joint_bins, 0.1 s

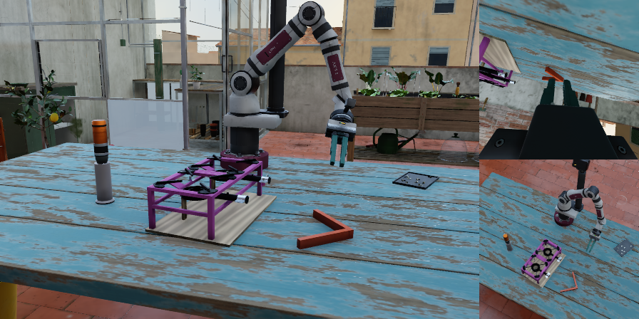R joints -83 40 122 -100 62 -49, 237 322 96, 80 -1 -60, -9 98 -15, 14. Camera 1343 339 364, -94 -25 -24, -26 97 1

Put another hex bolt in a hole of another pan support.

124 130 114 150 122 107 44
